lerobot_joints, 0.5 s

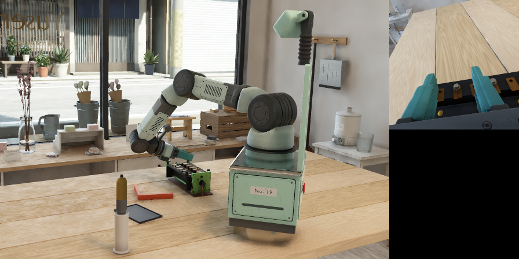R joints 32 77 14 69 -71 95 -28, 374 -408 115, -70 -63 -34, -66 75 0, 50. Camera -153 1513 623, 25 -95 -20, -97 -26 3
{"j1.pos": 32.1, "j2.pos": 76.9, "j3.pos": 14.2, "j4.pos": 68.6, "j5.pos": -70.9, "j6.pos": 94.8, "j7.pos": -28.4, "grip.pos": 53}

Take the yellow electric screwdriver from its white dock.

{"j1.pos": 29.5, "j2.pos": 65.1, "j3.pos": 22.0, "j4.pos": 76.5, "j5.pos": -67.5, "j6.pos": 93.6, "j7.pos": -29.7, "grip.pos": 53}
